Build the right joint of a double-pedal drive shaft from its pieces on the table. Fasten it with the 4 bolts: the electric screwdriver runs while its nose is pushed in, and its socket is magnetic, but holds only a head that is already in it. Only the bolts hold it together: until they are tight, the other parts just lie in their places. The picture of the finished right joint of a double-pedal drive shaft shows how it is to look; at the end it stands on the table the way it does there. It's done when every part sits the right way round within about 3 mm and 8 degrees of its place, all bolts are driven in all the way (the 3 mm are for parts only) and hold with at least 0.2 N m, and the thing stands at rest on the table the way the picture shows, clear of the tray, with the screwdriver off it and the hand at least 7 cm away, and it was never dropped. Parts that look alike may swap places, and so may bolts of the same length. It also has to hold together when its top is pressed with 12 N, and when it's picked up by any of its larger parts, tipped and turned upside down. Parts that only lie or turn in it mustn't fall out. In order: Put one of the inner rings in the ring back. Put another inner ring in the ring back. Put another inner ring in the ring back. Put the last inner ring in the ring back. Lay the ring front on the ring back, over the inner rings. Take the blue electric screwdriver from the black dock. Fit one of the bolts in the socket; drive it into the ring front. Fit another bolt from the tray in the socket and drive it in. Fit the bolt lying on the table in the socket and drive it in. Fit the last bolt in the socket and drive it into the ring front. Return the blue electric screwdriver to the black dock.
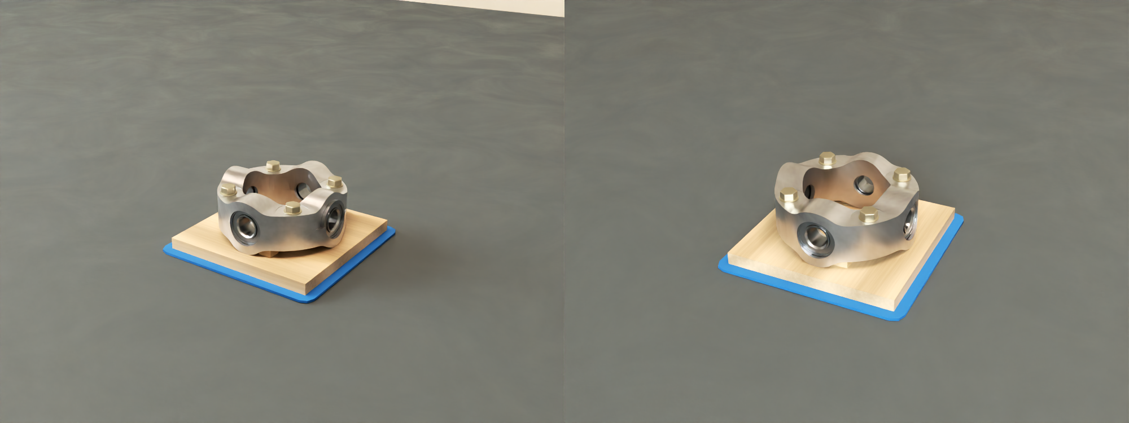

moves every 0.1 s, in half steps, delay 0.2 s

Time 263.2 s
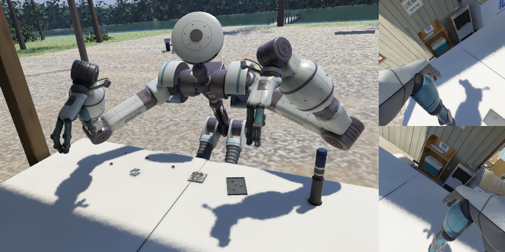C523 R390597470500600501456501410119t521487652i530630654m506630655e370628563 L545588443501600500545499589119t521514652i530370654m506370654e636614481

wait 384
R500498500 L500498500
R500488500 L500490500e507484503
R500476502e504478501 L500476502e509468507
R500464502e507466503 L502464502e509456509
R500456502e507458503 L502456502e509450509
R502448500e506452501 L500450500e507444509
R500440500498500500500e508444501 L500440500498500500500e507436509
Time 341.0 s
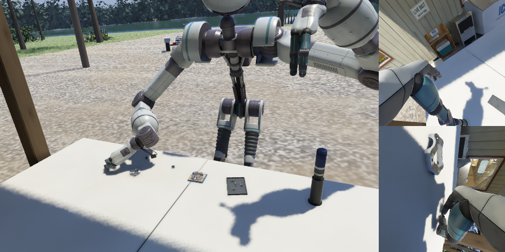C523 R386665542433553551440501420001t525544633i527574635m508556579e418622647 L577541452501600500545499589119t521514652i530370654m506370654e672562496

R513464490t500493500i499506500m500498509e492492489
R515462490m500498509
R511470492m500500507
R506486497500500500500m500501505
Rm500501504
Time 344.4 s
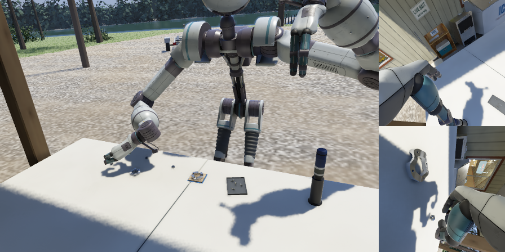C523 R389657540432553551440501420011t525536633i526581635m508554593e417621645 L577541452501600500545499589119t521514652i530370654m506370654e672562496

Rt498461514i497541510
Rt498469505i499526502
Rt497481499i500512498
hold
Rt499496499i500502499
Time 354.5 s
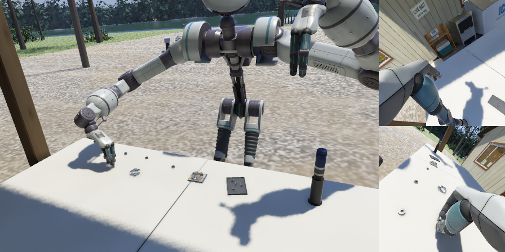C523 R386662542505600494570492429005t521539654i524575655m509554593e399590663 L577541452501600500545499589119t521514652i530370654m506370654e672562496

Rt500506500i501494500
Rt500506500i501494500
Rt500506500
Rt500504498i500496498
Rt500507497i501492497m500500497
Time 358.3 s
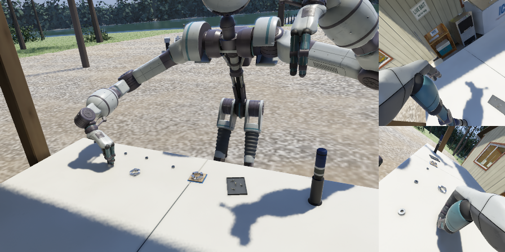C523 R386662542505600494570492429000t521546653i525568655m509556578e399590663 L577541452501600500545499589119t521514652i530370654m506370654e672562496

R527428492500496498500
R548422485500496500500
R567428478500496500500
R585444473500494498500e493488493
R594464468500494498500
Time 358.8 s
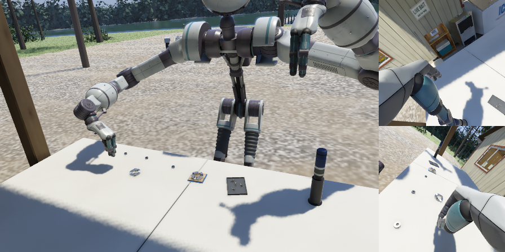C523 R394646539506600494572492432000t521546653i525568655m509556578e397584664 L577541452501600500545499589119t521514652i530370654m506370654e672562496

R598482463500492498500t502508498
R598496463500492498500
R597502461500494498500
R599506459500494498500t502509498
R599504457498492498500
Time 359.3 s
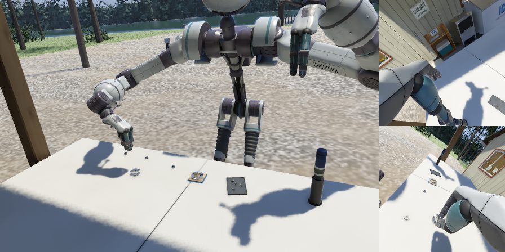C523 R419639530506600495577492436000t522545653i525568655m509556578e397590657 L577541452501600500545499589119t521514652i530370654m506370654e672562496

R596500455498492498500e512538446
R595496457500494500500
R597496459500494500500
R597498461500494498500
R597500461500494498500
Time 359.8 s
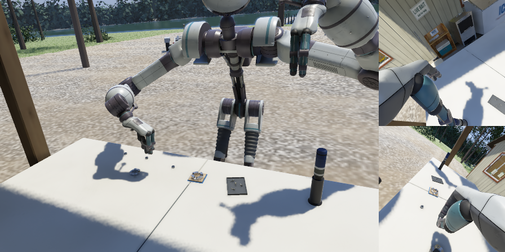C523 R445640519507600496580492441000t522545654i525568655m509556578e401600642 L577541452501600500545499589119t521514652i530370654m506370654e672562496

R597504459498492498500
R599510459498492498500
R597522461500492498500
R592538464500494500500
R578550470500494500500
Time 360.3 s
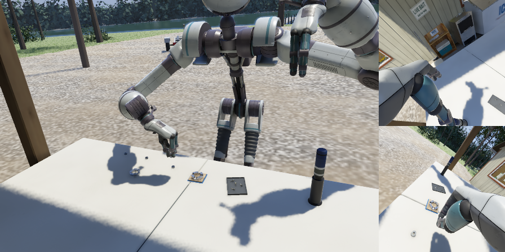C523 R469641509508600496584491446000t522545654i525568655m509556578e407610627 L577541452501600500545499589119t521514652i530370654m506370654e672562496

R558554479
R536550486498496498500
R519542493
R506528497
hold
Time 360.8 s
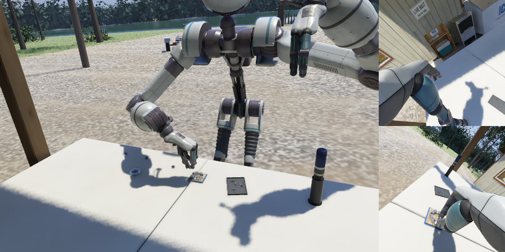C523 R488653502509600497586491451000t522545654i525568655m509556578e417619616 L577541452501600500545499589119t521514652i530370654m506370654e672562496

hold
R500500500
hold
hold
hold
hold
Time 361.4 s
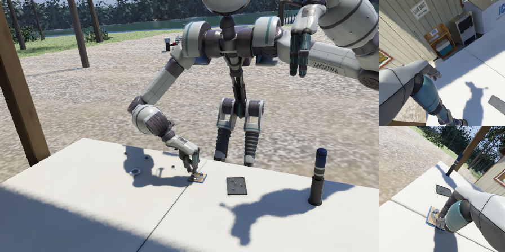C523 R489657501509600496587490451000t522545654i525568655m509556578e418621616 L577541452501600500545499589119t521514652i530370654m506370654e672562496

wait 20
Rt501509497
hold
hold
hold
hold
R500502500500500502500
R502504500503502504500
R502506500503502504500
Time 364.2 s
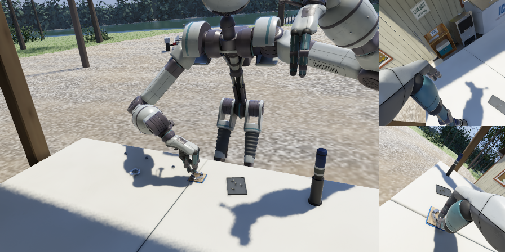C523 R489657501509600496587490451000t522546653i525568655m509556578e418621616 L577541452501600500545499589119t521514652i530370654m506370654e672562496

R502508500
R500506500
R500504500
R500504500
R502504500
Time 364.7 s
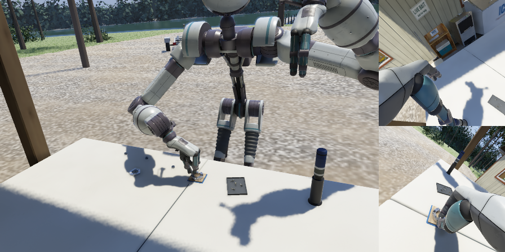C523 R489659501507600497586492450000t522546653i525568655m509556578e419621616 L577541452501600500545499589119t521514652i530370654m506370654e672562496

R504502499
R504502499
R502502498
R502504498t502509498
hold
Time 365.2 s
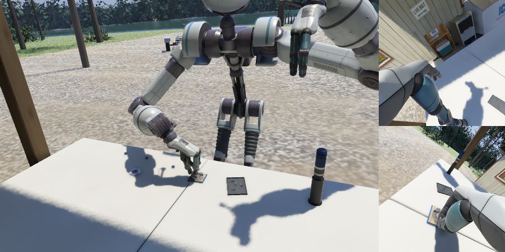C523 R489659501507600497586493450000t521545653i525568655m509556578e419622615 L577541452501600500545499589119t521514652i530370654m506370654e672562496

R500504500
hold
hold
hold
hold
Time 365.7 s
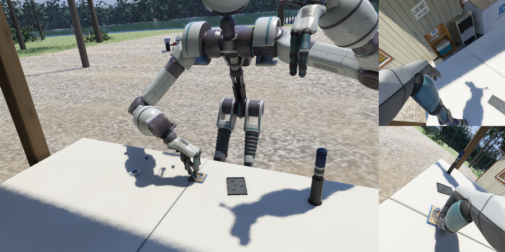C523 R489660501507600497586493450000t521545654i525567655m509556578e419622615 L577541452501600500545499589119t521514652i530370654m506370654e672562496

hold
hold
hold
hold
Rt503509497
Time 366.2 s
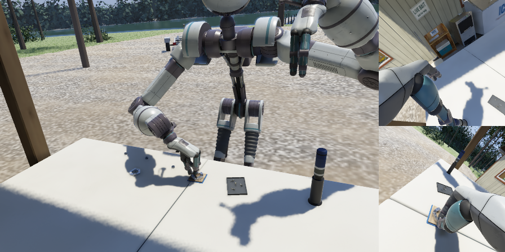C523 R489660501507600497586493450000t521545654i525567655m509556578e419622615 L577541452501600500545499589119t521514652i530370654m506370654e672562496

hold
hold
hold
hold
hold
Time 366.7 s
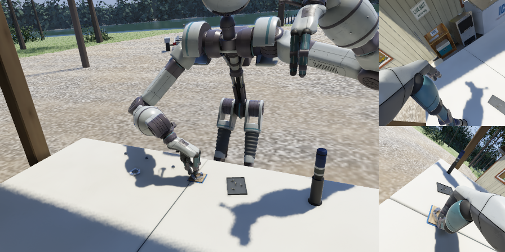C523 R489660501507600497586493450000t522545653i525567655m509556578e419622615 L577541452501600500545499589119t521514652i530370654m506370654e672562496

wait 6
Rt502507498i501494498
R500502500t500502499i500498499
R498502500t500499500i500501500
R498504502500500502500
R498508502i500501500
R498510500500500502500t501499500i500501500
R500512500t500502499i500498499m500498515
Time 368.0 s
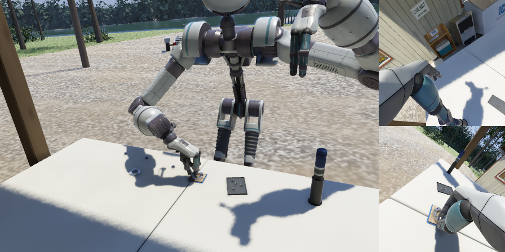C523 R489660501506600497586493450000t521544653i524569655m509556578e419622616 L577541452501600500545499589119t521514652i530370654m506370654e672562496

Rt500506498i501493498m500498513
R500508500t501509498i502490497m500499507
Rt501510498i502489497m500500496
Rt501507499i501492498m500500497
R498506500t500502499i500498499m500500501
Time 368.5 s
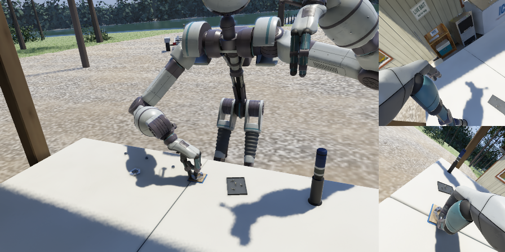C523 R489661501506600497586493450000t521545653i525569655m509554590e420622615 L577541452501600500545499589119t521514652i530370654m506370654e672562496

R496506501t500501500i500499500m500500504
Rt500500499i500501500
hold
Rt500499500i500501500
Rt500497500i500503500
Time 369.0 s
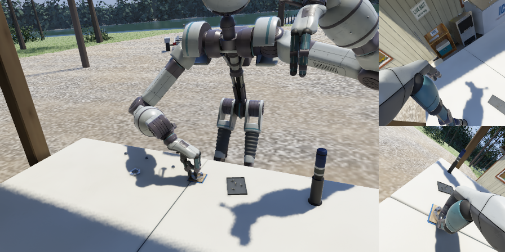C523 R489661501506600497586493450000t521545653i524569655m509554590e420622616 L577541452501600500545499589119t521514652i530370654m506370654e672562496

Rt500493500i499508499
Rt500492500i498512499m500500501
Rt500495500i498513499m500500502
Ri498512501
Ri498508501
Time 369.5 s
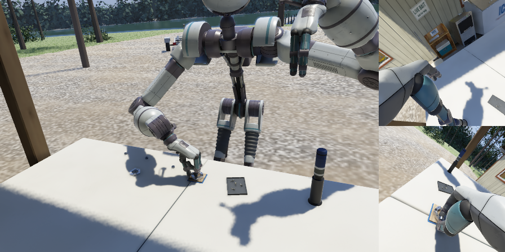C523 R489662501506600497586494450007t521538653i524576653m509554591e420622616 L577541452501600500545499589119t521514652i530370654m506370654e672562496

hold
Ri499504502m500500501
hold
Ri499503502
Ri499503501
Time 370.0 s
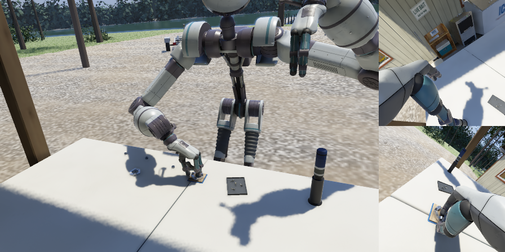C523 R489662501506600497586494450011t521537653i523582654m509554593e420622616 L577541452501600500545499589119t521514652i530370654m506370654e672562496

Ri499502501
R500500498
R500482498i499502501
R497462494
R494452485i500497499
R491458479i501496499
R494476485
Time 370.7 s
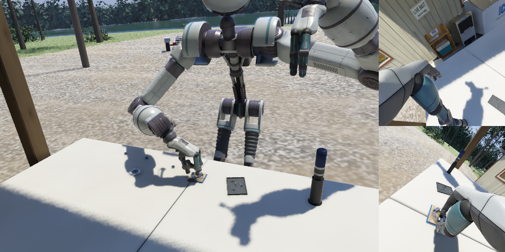C523 R489658500506600497586494450012t521537653i522584656m509554593e419621615 L577541452501600500545499589119t521514652i530370654m506370654e672562496

hold
hold
hold
hold
hold
hold
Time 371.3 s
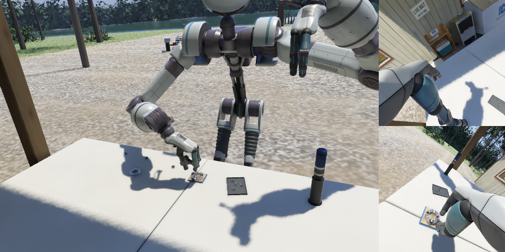C523 R487652498506600497586494450010t521537653i523580655m509554593e418619611 L577541452501600500545499589119t521514652i530370654m506370654e672562496

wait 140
Rt500495502i499507502
Rt500480503i498523502
Rt500467502i498539500
Rt500458497i499540496
Rt500468496i500527495
hold
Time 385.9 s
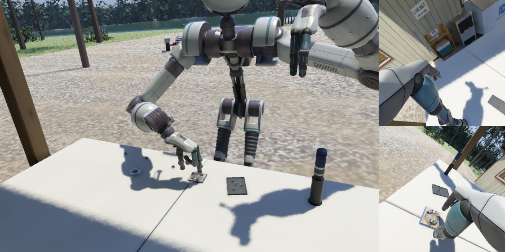C523 R487652498506600497586494450050t521512656i521611657m509554593e418619611 L577541452501600500545499589119t521514652i530370654m506370654e672562496

hold
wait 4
R498500500t500506501i500499500
R487500510504498499500t501509501i500495501
R471500523512498496500t500511501i500493501
R450504534519496493500t500511501i500493500
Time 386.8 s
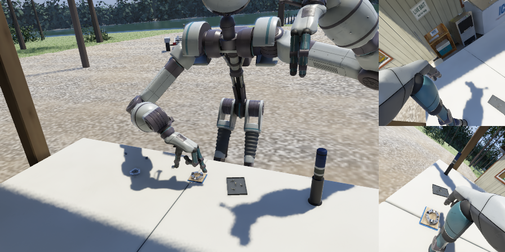C523 R487652498506600498586494450079t521490653i522625654m509554593e417618612 L577541452501600500545499589119t521514652i530370654m506370654e672562496

R436512542527494490500t500511500i500494498
R428522547531494489500t500511500i500496498
R427530549531494491500t500510499i500495499
R436536546529494492500t500509495i499493500
R449538540527494492500t502511487i500490496
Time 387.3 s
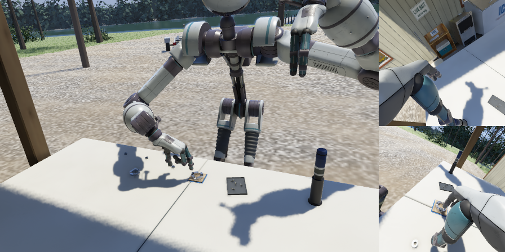C523 R474654508512598516588497453057t522506653i522612655m509554593e413615615 L577541452501600500545499589119t521514652i530370654m506370654e672562496

R473534532518496495500t502510484i501490491
R492526526i502490485
R502514516502500502500t501506492i503491485
R503506508t500508496i502491490e494494503
R500500500t500510497i502491495
